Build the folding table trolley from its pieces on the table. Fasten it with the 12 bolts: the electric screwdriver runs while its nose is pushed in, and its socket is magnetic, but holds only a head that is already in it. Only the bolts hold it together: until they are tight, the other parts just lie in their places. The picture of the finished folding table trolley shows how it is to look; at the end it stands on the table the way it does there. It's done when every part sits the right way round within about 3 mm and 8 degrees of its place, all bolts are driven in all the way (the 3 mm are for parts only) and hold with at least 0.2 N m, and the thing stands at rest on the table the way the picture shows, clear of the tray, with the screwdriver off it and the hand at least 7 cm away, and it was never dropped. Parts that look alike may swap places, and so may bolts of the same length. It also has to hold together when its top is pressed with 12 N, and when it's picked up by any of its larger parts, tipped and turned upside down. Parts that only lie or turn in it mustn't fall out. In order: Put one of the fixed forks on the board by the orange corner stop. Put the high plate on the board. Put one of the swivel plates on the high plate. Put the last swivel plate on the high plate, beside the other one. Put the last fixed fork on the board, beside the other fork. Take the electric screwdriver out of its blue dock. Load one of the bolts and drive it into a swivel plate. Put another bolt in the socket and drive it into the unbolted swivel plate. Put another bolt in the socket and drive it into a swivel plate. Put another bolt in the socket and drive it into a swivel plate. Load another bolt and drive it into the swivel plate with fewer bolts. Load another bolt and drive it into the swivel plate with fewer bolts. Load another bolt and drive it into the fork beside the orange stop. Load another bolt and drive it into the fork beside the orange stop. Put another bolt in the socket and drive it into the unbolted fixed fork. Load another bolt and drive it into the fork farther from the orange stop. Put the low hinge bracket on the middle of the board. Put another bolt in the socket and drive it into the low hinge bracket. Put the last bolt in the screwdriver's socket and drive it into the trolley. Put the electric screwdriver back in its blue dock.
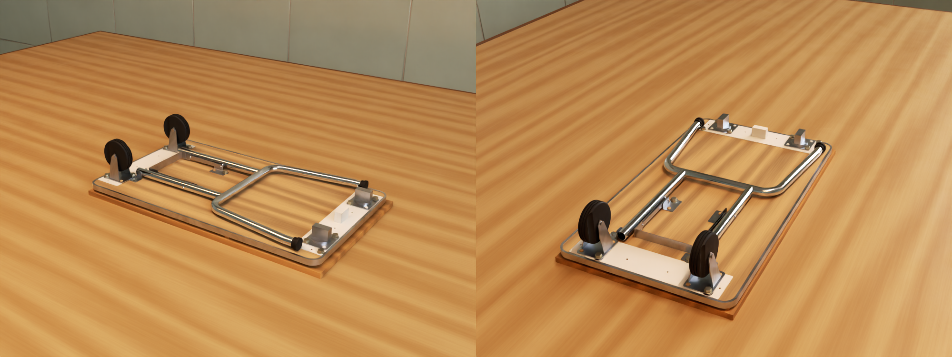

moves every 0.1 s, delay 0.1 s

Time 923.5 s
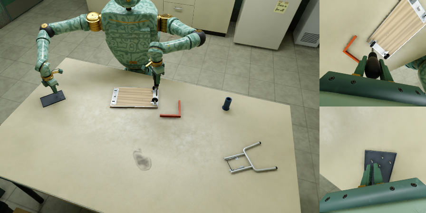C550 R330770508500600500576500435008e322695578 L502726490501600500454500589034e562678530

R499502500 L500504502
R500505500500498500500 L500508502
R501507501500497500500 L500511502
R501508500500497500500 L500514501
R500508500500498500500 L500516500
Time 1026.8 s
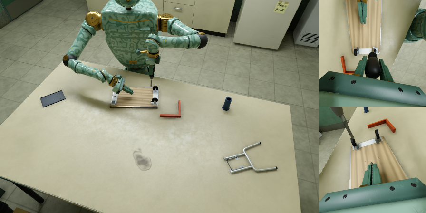C550 R461762502580559489486501401002e357730545 L494726511492600503523499597034e566683532

R476482501501511504500 L483496487506489513500
R484488501500508503500 L482497486507489514500
R491493500500505502500 L482497485507488514500
R496497500 L483497486508488513500
L484497487508489513500
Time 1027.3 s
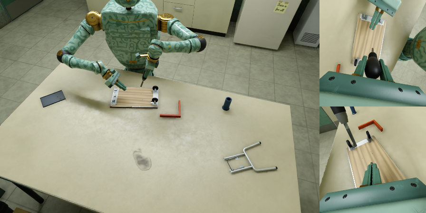C550 R452755502574564477470501405002e348725548 L484724503467594511504489599034e565688531

L485496487509490513500
L485496487509490513500
L486496488508491511500
L488496491506493509500
L491497494504495506500
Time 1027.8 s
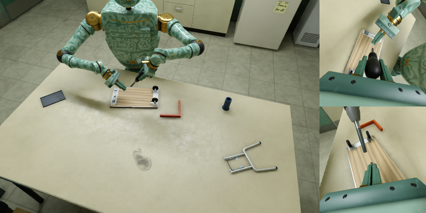C550 R451755502574564477470501405002e348725548 L476722496445582517490473596034e563694530

L495498497503497504500
hold
L499499501500499501500
L500499501
hold
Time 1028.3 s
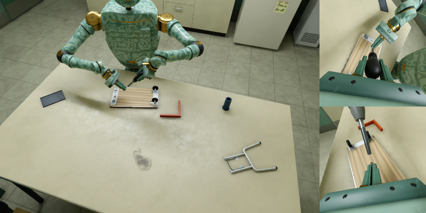C550 R451755502574564477470501405002e348725548 L474722495440578517488469594034e562696529

hold
hold
hold
hold
L500499501501500500500
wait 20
L499500501
L496503501
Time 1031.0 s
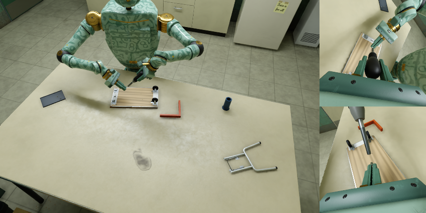C550 R451756502574564477470501405002e348725548 L475722495440578518488469594034e562696529

L494506502
L493508504
L494508504
L496505503
R499499501 L497503502
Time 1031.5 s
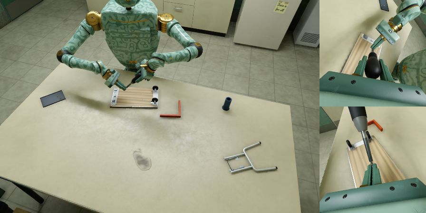C550 R451756502574564477470501405002e348725548 L471726496440578518488469594034e561698529

L498504502
L498504501
R501498500 L498504501
L497505502
L496505503
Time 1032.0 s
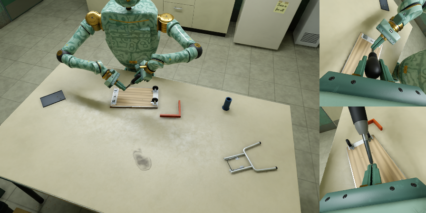C550 R451756502573564478470501405003e348725549 L471728496440578518488469594034e561699529

L496504503
L496504503
hold
hold
hold
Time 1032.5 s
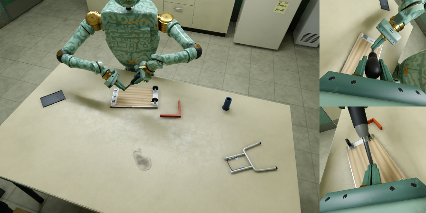C550 R451756502573565478470501405002e348724549 L470729496440578518487469594034e560700529

hold
L497503501
hold
L498503502
R503496500499500498500 L499503502
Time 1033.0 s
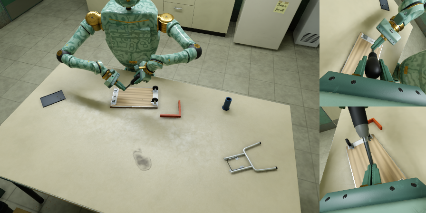C550 R451756502573565478470501405002e348724549 L469729496440578518488468594034e560700528

L500503502
hold
L500501502
R502496500 L502497501
L503495500
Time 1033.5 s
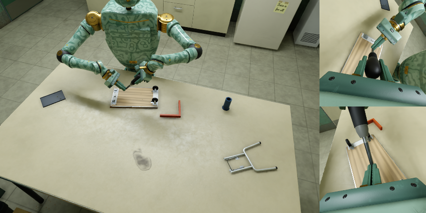C550 R451756502573564477470501405002e348725549 L470729496440578518487469594034e561700529

R501497500
hold
hold
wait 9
R500500501500500500510
hold
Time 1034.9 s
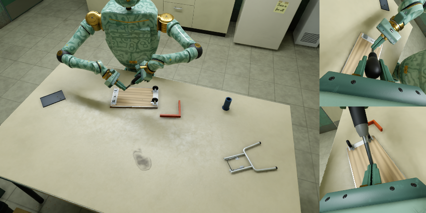C550 R451756502574563477470501405002e348725549 L471728496440578518488469594034e561700529

hold
hold
hold
hold
hold
R500499500
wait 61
L501497501
L502496500
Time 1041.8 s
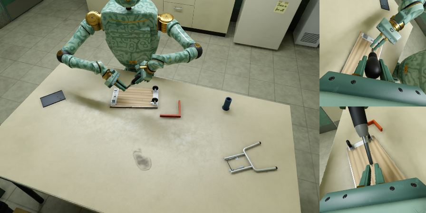C550 R451756502574563477470501405012e348725549 L471728496440578518488469594034e561700529

R499499501 L504493499
R498497502 L507491500
R497496503 L510490502499499498500
R496495503500499500500 L512491505499498495500
R499496502500497499497 L515493509499497492500
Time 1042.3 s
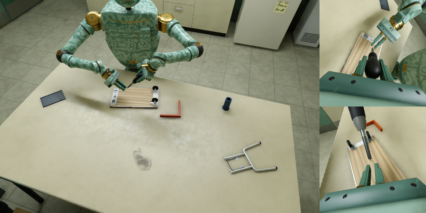C550 R451755502574563477470501405012e347724549 L474725496441579517487469594034e563698530

R506499502499495498508 L519496512499497488500
R516504501499492497497 L522498515499496486500
R525508500500489496500 L523500517498495485500
R529511499500488496500 L523501518498494484500
R527512499499489497500 L524499518498494484500
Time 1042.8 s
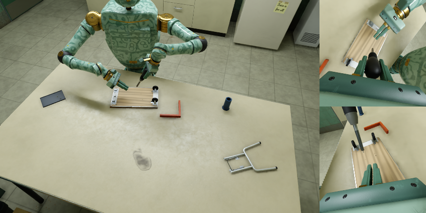C550 R456756503579560486482502402005e351726546 L484724503459590511474476593034e568689533

R520510500499492498500 L523497518497495484500
R513506500499495498500 L523497519497495484500
R506503501 L522498518497494485500
R503501501500499499500 L521498517497494486500
L517500515498496489500
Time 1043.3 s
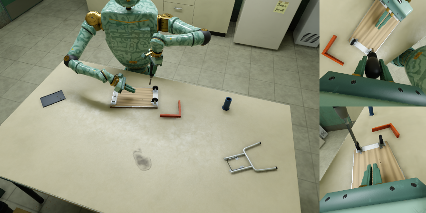C550 R466761502582556496495501400005e360730542 L496724512486599503458491591034e571679537

L512503512498497492500
L508505508499498495500
L504504505
L502503502500500499500
hold
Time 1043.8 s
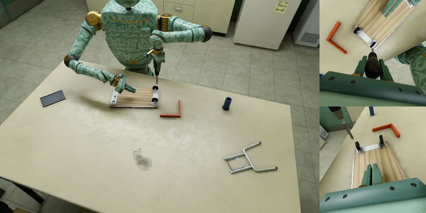C550 R466761502583556497495501400005e360730542 L502726517499600500453500588034e573676539

hold
L499498501
hold
hold
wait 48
L501501501
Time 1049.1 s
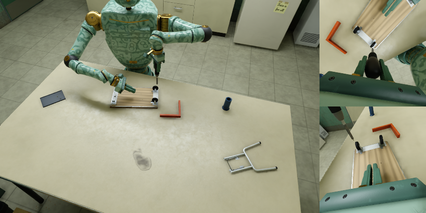C550 R466761502583556497495501400005e360730542 L502726517499600500453500588034e573676539

L501504501
L501509502
L500512503
L500515502
L501516501
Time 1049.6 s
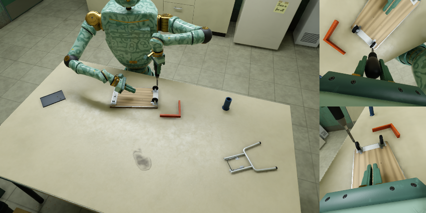C550 R466761502583556497495501400005e360730542 L502731518499600499453500588034e573679539

L501516501
L500514501
L500510502
L500506502
L500502500
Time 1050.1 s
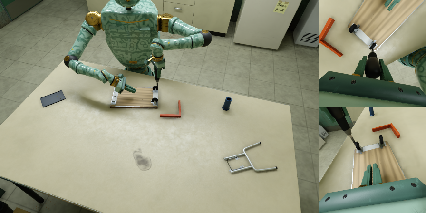C550 R466761502583556497495501400005e360730542 L503739518499600500453500588034e574684539

L499501499
L499500499
hold
L501499500
L502499501
